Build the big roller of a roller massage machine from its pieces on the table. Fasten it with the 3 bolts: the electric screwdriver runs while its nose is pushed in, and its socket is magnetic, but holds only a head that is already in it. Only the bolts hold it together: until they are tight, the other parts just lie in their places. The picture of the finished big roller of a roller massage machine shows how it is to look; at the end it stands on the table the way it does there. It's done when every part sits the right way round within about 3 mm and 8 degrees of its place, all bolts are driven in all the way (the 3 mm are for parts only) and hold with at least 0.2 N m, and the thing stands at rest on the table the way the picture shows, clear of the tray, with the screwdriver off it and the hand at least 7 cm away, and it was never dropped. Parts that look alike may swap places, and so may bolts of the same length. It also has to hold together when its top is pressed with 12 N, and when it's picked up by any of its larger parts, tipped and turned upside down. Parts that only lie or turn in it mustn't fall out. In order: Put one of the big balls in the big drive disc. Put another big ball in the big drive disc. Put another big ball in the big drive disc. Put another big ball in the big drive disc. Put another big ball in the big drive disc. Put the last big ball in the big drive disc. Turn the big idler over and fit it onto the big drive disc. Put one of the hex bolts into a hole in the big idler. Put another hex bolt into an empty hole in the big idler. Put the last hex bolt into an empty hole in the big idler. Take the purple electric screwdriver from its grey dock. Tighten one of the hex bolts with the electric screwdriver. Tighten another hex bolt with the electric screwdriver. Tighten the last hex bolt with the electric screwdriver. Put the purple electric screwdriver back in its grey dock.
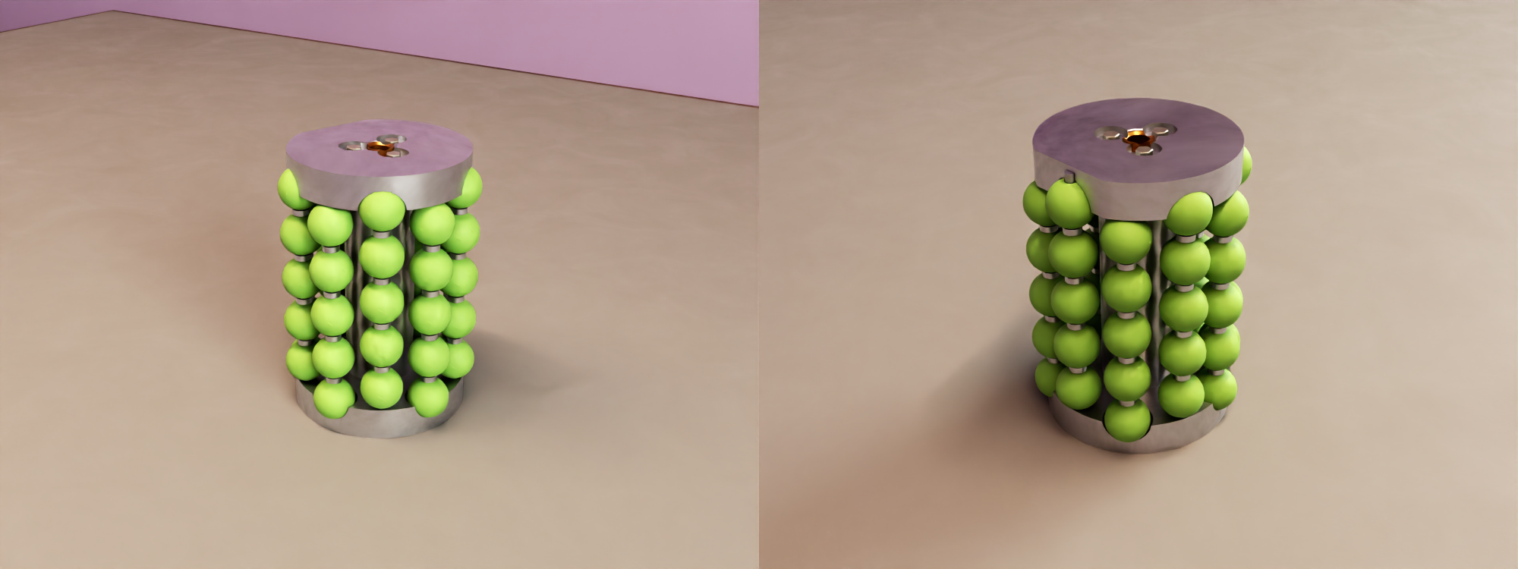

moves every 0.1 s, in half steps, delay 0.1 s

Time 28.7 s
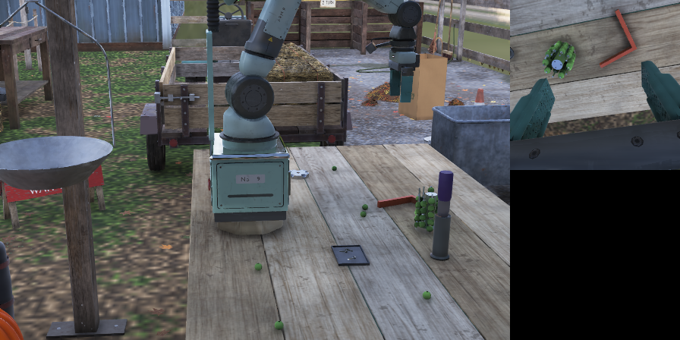C517 R598593717500600500491500600094e526500701

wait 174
R496510502
R492526505500500500460
R486546508500498500460
R479566511500496500460
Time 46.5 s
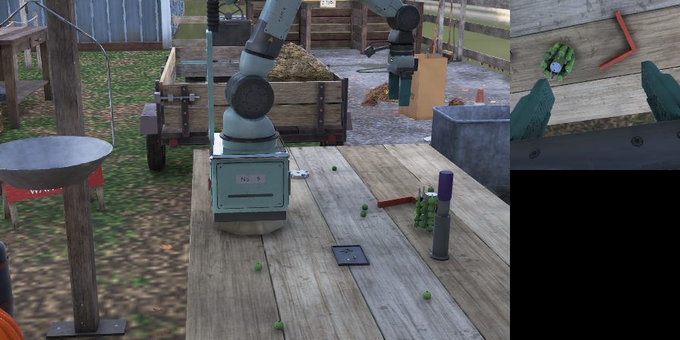C517 R597597718500600500491500600090e527500702

R477582514500496500460
R476594516500496500468
R475594518500494500500
R475592518500494500500
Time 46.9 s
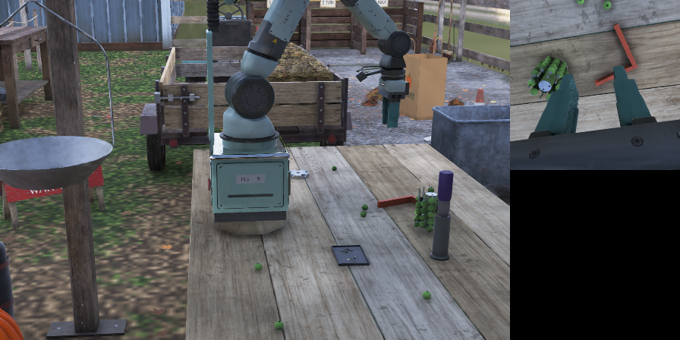C517 R592615721500600500488500599036e532503704

R474596515500494500500
R474596515501494498500
R473596516501494498500
R473596516500494500500
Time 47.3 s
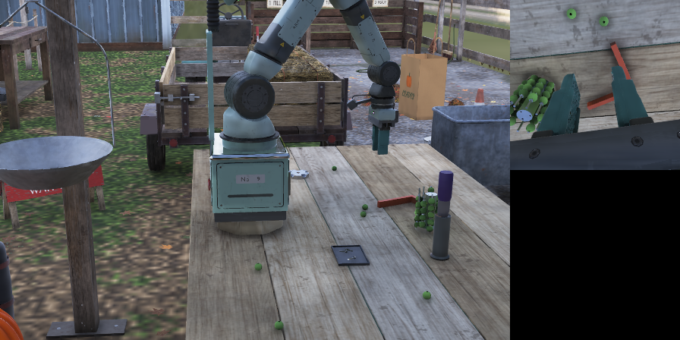C517 R587636724500600500483500599036e542509708

R473594516500494500500
R474594515500496500500
R478584512500496500500
R482572510
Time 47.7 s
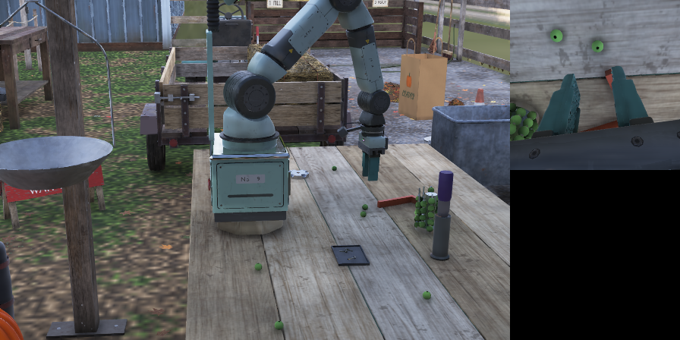C517 R581657728500600500480500598036e554520716

R489552507501498498500
R495534504
R499518502
hold
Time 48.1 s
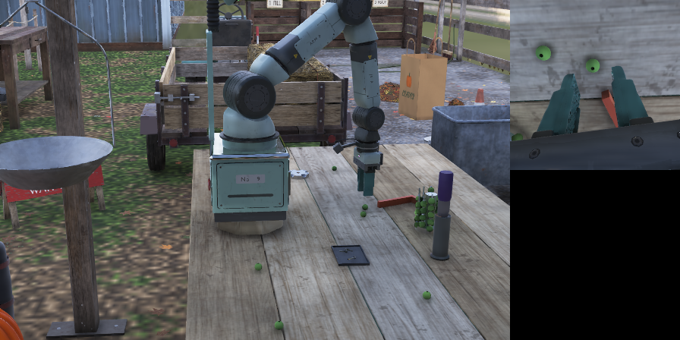C517 R579668729500600500478500598036e560529721

hold
R500500500
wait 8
R501508498
R502522497
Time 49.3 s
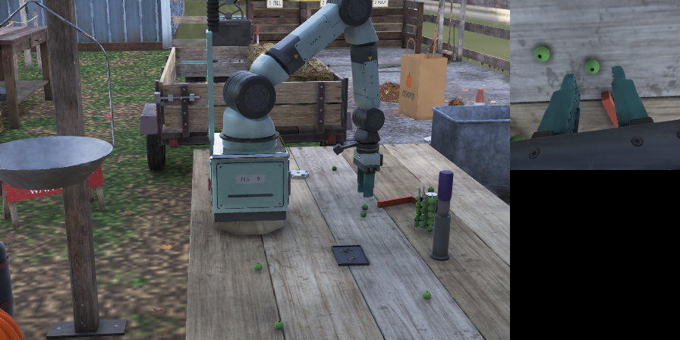C517 R579668729500600500478500598036e561530721

R502536497
R501544498
R499540497
R501528498
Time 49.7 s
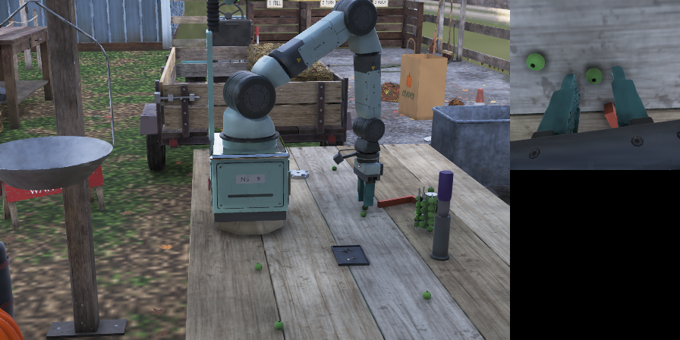C517 R579676728500600500478500598036e565536722

R500518500
hold
hold
R500500500500500500464
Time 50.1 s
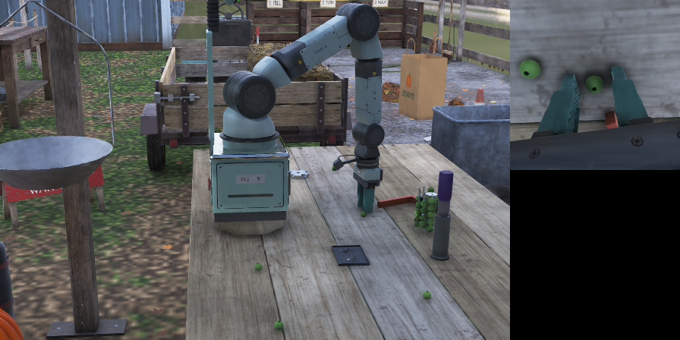C517 R579679728500600500478500598036e567540723

hold
hold
hold
hold
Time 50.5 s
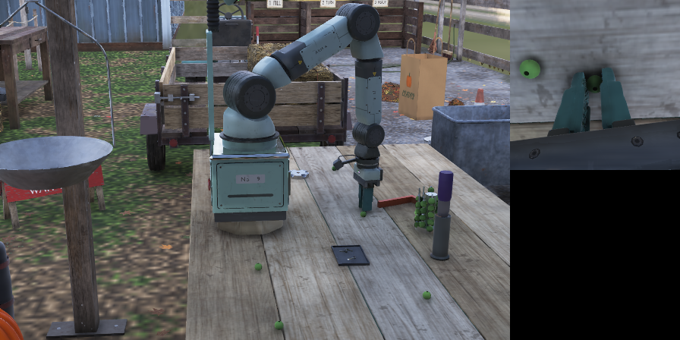C517 R579679728500600500478500598017e567540723

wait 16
R500488500
R501472498
R500452488500512500500
R498434477499528497500
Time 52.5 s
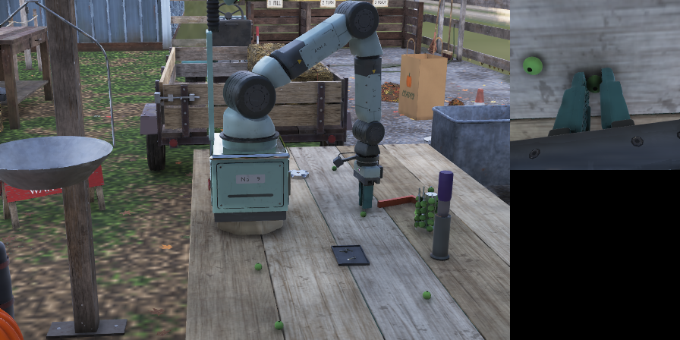C517 R579676728500600500478500598016e566537722

R499424467500542496500
R500420458500552496500
R501420453499560494500
R501426453499562494500
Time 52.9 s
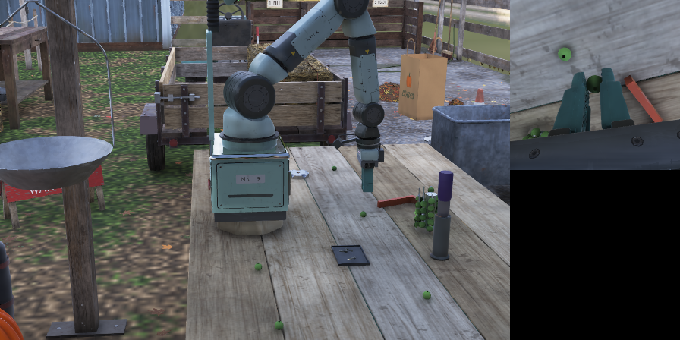C517 R579660721503600500508500600016e556523716

R506434448497564493500
R511446441496564495500
R524464435496564495500
R538486432496564495500
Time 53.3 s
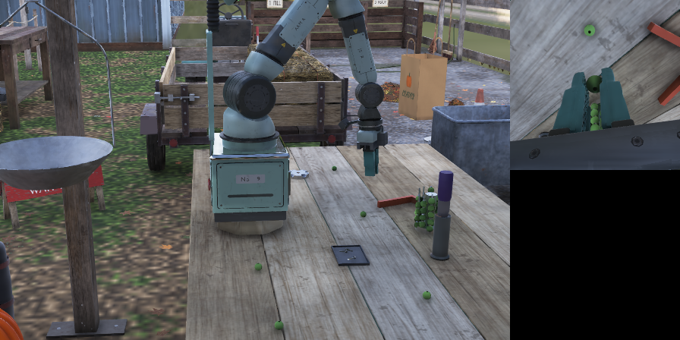C517 R580647711507600497548500588016e545512713

R552498435493564496500
R563502440493564496500
R574500449493560496500
R578500461494556499500
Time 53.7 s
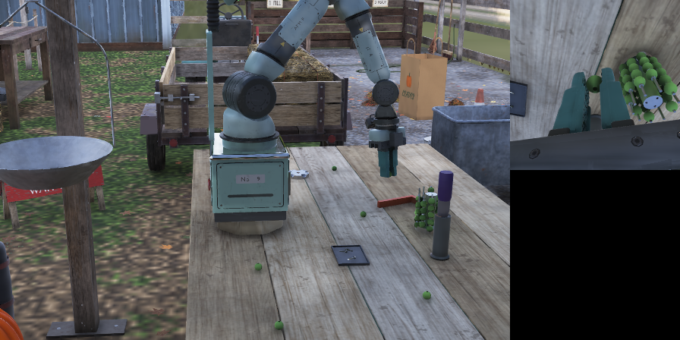C517 R591644695506599489588500548016e548515716

R573504472494546499500
R563508482497534498500
R541514490498520499500
R517520496498508499500
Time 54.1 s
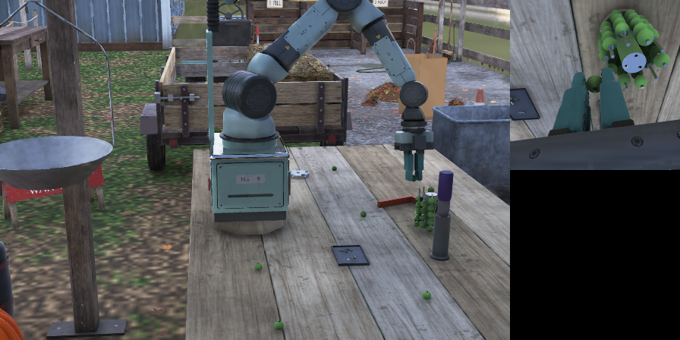C517 R607645689502599483599500515016e557525721

R506518499
hold
hold
hold
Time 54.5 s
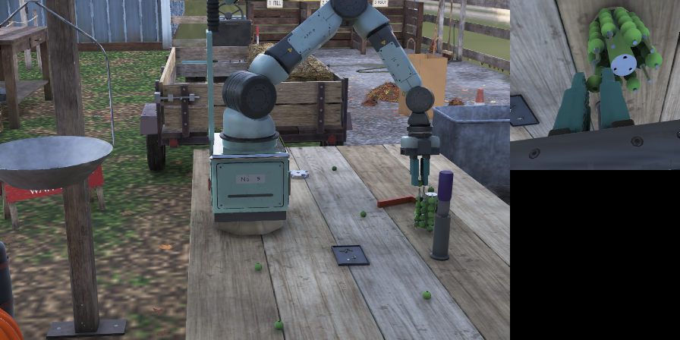C517 R609648688502598483599500511016e560529722

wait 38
R500502500
R501506498499500497500
R501510498
R499510497499500497500
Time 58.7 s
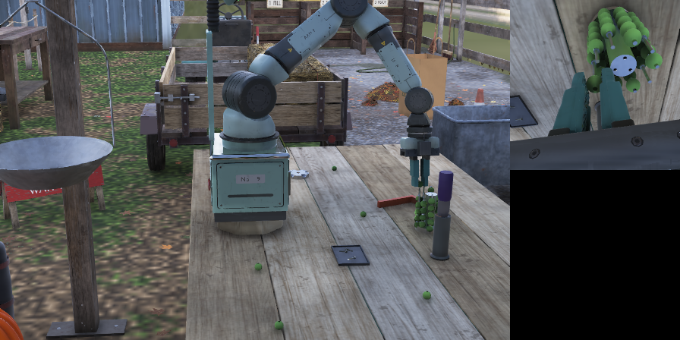C517 R609649688503598482599499511016e560529722

R501508498
R501506498
R501504498
R501502498
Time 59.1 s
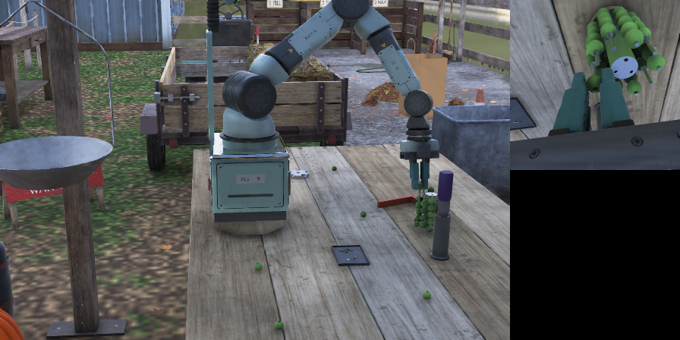C517 R610650688504598482599498511016e560530722

R501502498
R499502497502500501500
R499502497509500501500
R499502497516500501500
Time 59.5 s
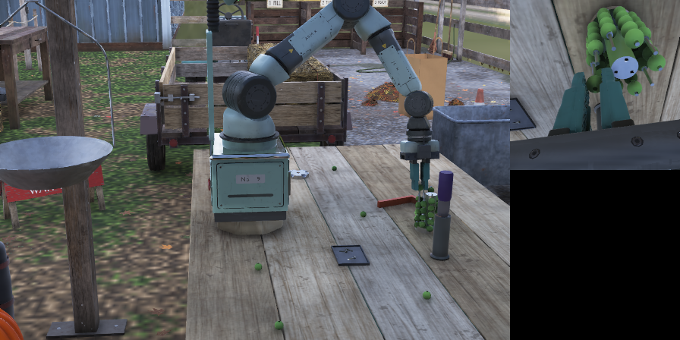C517 R610651687503599484599498511016e561530721

R500502500520500503500
R502502501518500502500
R502502501513500501500
R502502501509500501500
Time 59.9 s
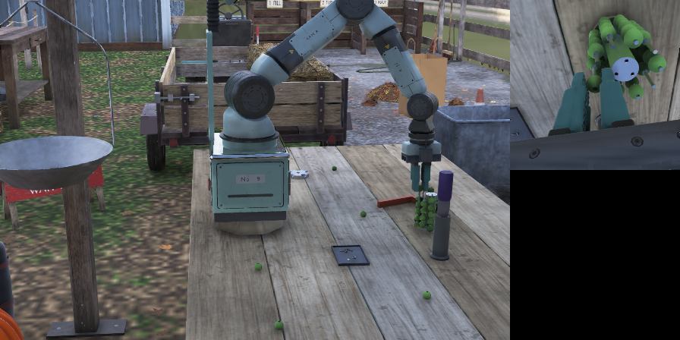C517 R610651687502600496599498511016e563528711

R502506501
R502508501
R500510500
R500510500
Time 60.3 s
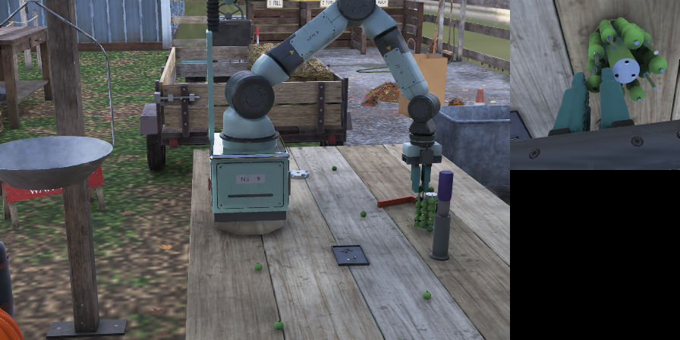C517 R610652687501600499599499511016e563528708

R500510500
R500508500
hold
hold
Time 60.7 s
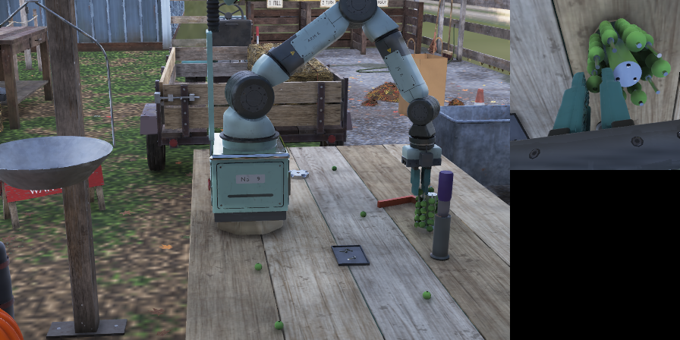C517 R610654687502600499599498511016e564529707

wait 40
R500500500500500500514
R500500500500500500506
hold
hold
hold
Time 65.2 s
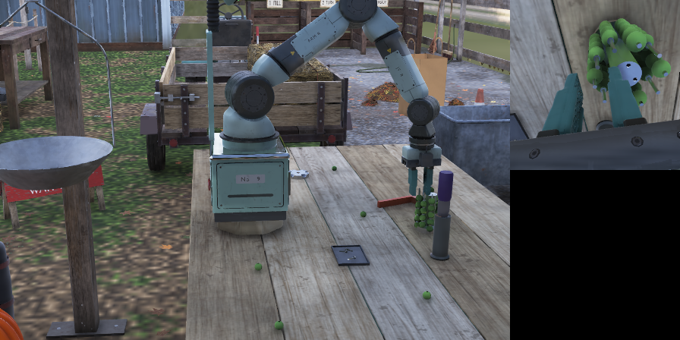C517 R610654687502600499599498511026e564529707

hold
R500498500
R500490500
R499478502500500500514
R499464502500496500500
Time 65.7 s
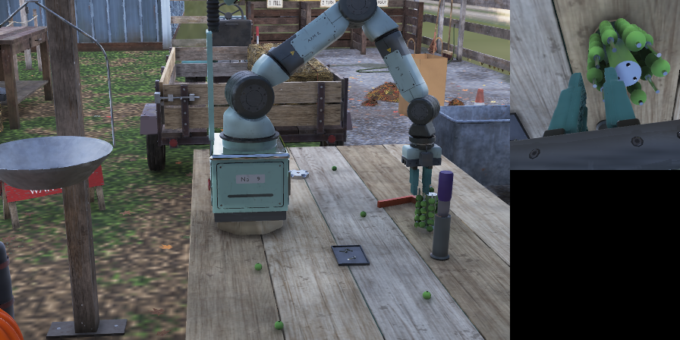C517 R610653687502600499599498511022e564529707

R496454502500492500500
R485450512500482500500
R468452525499472502500
R451466541499464502500
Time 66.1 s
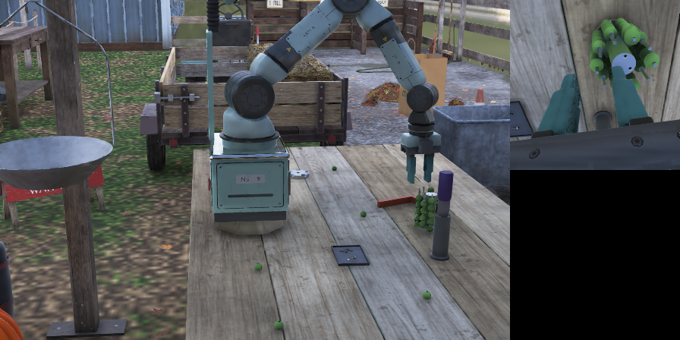C517 R608643689502600499598498518036e558522708

R439482549500456500500
R431492554500450500500
R430498553499448502500
R431508554501446503500
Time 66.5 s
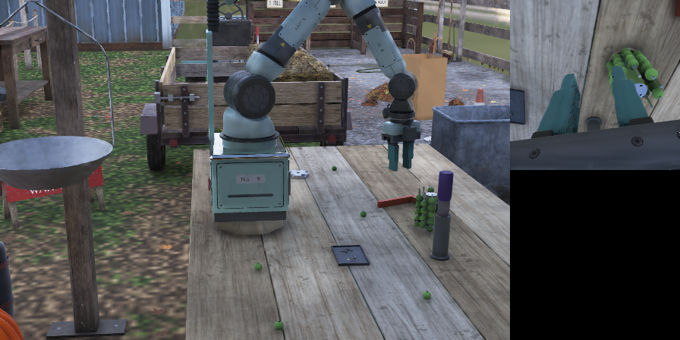C517 R595638699502600499587498549036e548513710

R434520551501446503500
R440540543499446502500
R452560536499446502500
R466574524501452503500
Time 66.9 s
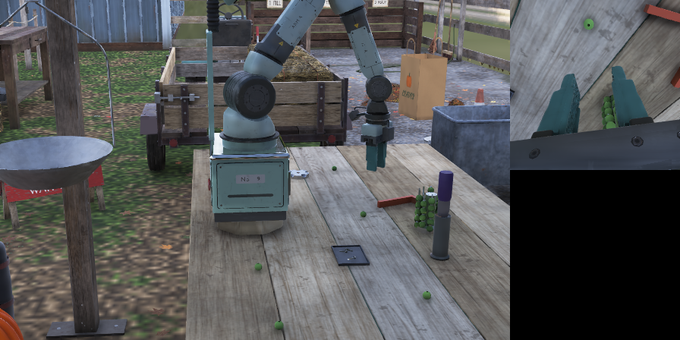C517 R581643709502600500560499580036e544511711

R480582513501456503500
R491576506502464501500
R495566504502472501500
R499546502500484500500
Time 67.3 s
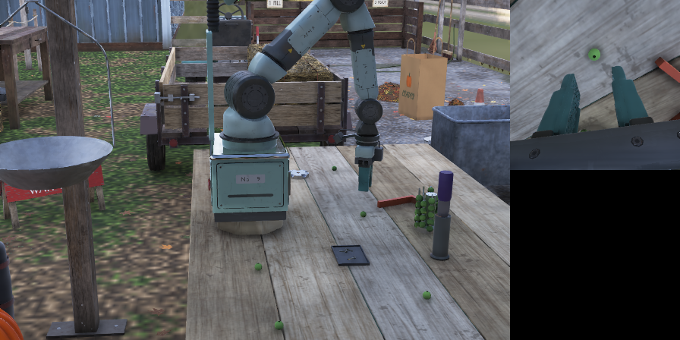C517 R576660713500600500530500595036e557522711

R500530500
R500516500
hold
hold
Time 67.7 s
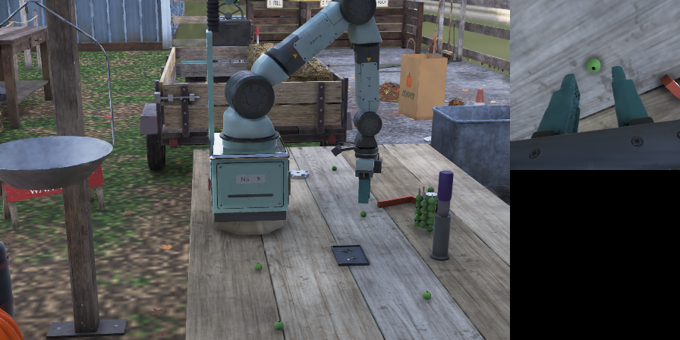C517 R576667713500600500523500597036e563528711

hold
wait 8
R500506500
R500518500
R501532498
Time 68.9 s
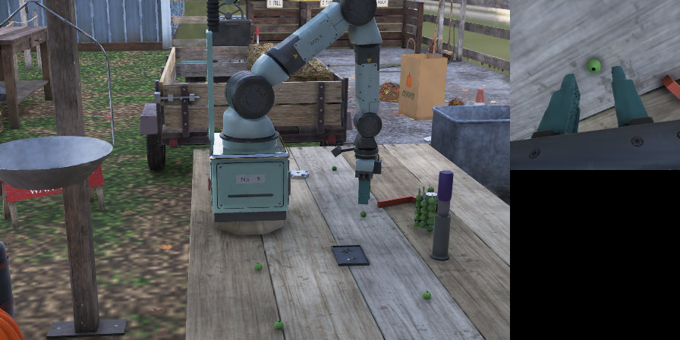C517 R576668713500600500524500597036e563528711

R501542498
R498544499
R498534499
R501522498
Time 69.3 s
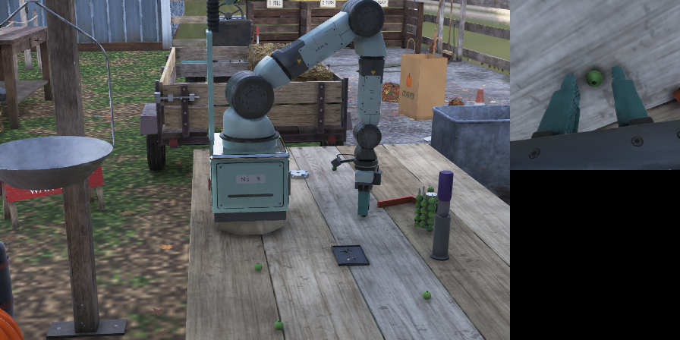C517 R575677713500600500524500597036e568536711

R500510500
hold
hold
R500500500500500500464
hold
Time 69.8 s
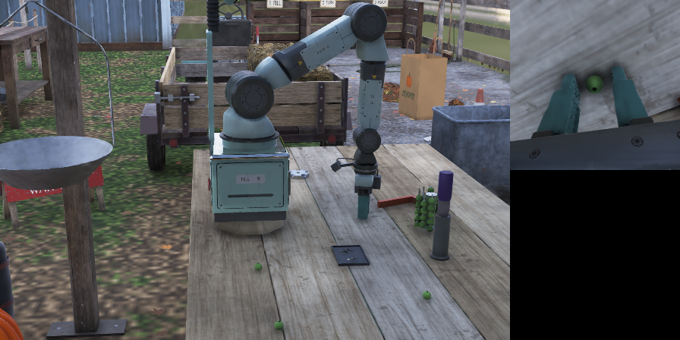C517 R575679713500600500524500597036e570539711

hold
hold
hold
hold
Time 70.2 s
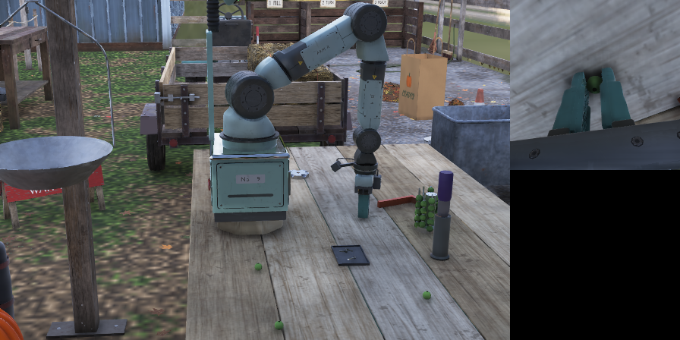C517 R575679713500600500524500597016e570539711

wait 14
R500492500
R500480500
R504462498501496498500
R510442495499490497500
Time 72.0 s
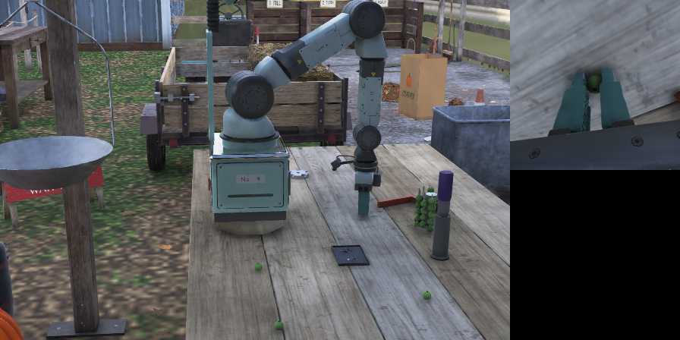C517 R575676713500600500523500597016e569537711

R520426491498484496500
R525418487499478494500
R530414486500472493500
R536416484500468493500
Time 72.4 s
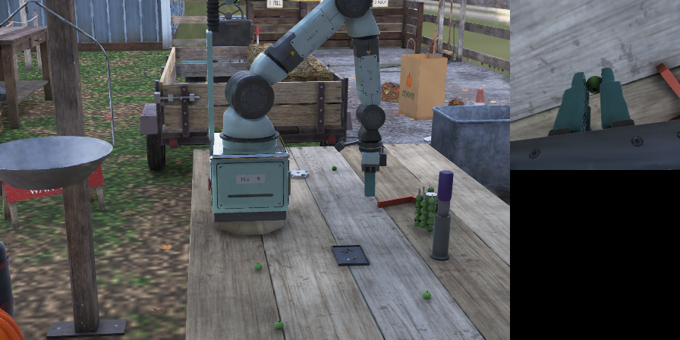C517 R580659711504600500509500600016e559524709

R539428482500468493500
R546448479500472493500
R558468475500472493500
R569488468501470494500
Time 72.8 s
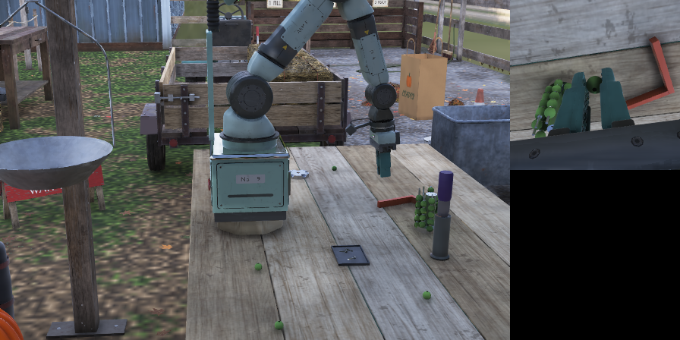C517 R589645706510600501486500599016e549513702

R579498464502470492500
R580500465502474492500
R572502467502478492500
R559508473501482494500
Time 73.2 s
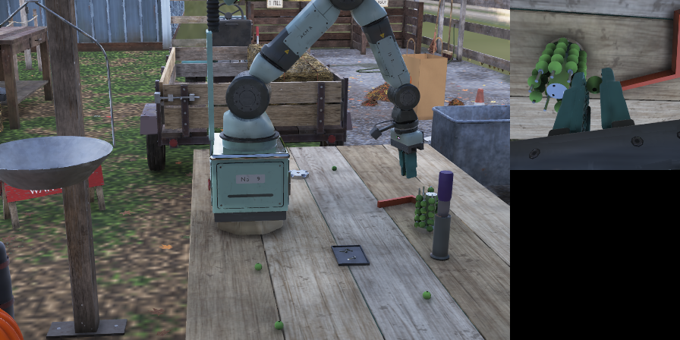C517 R607644699514599505465500594016e554517691

R541514483502488497500
R521518492
R507518497
hold
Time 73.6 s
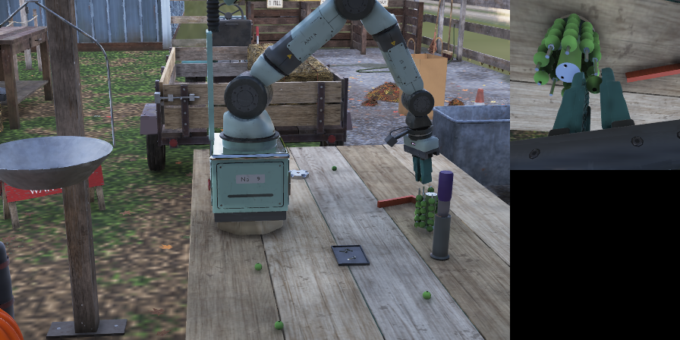C517 R614648695516598508458499591016e559522684

hold
hold
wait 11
R500502500498500499500
R500506500497500498500
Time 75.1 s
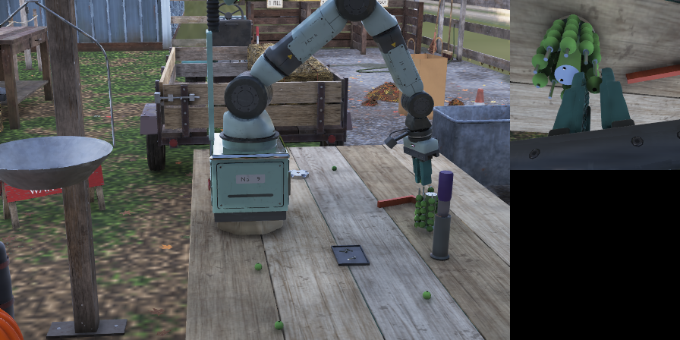C517 R614648696516598508459500591016e559523684

R499508502495500497500
R499508502
R502506501
R502504501
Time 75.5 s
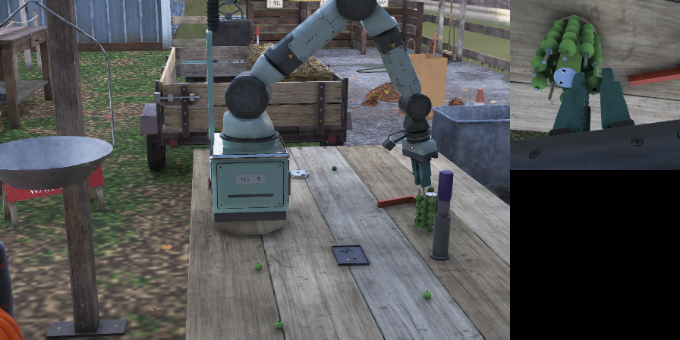C517 R614650696517598505459503591016e560523687

R502502501
R502502501
R502502501499500502500
R502502501496500510500
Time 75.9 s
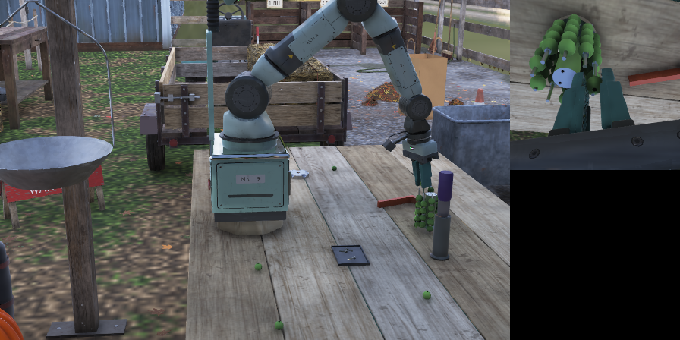C517 R614651696517598505459503591016e561524687

R502502501493500515500
R502502501492500516500
R500502500493500515500
R500502500495500511500
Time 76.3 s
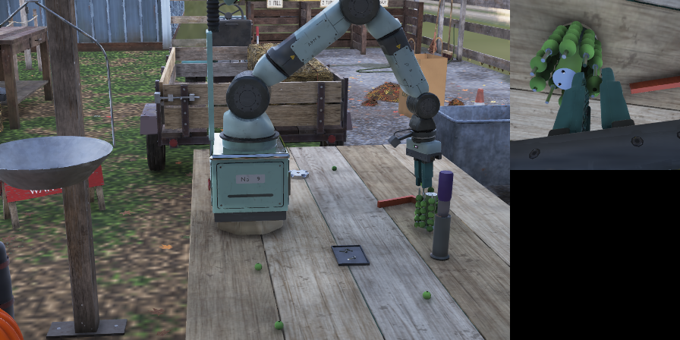C517 R614651696507600500458503591016e563526691

R500504500498500508500
R500506500
R500508500
hold
